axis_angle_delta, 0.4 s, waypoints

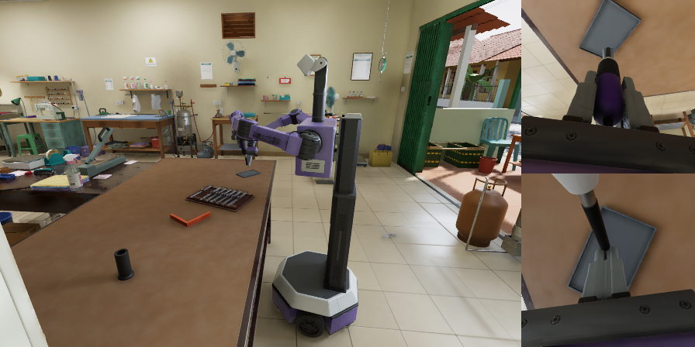R 526 -248 72, 0 51 -86, 100 -1 0, 2. L 525 -164 216, 0 -43 -90, 97 -21 10, 30. Base. Camera -65 1325 581, 29 -90 -33, -95 -30 0

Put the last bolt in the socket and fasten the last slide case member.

right position: 0.0 0.0 0.1; rotation: 1.00 0.08 0.06 0.1; gripper: 0.0
left position: 0.0 0.0 0.0; rotation: 0.00 -0.40 -0.92 6.7; gripper: 0.0
base: 0.0 0.0 0.0
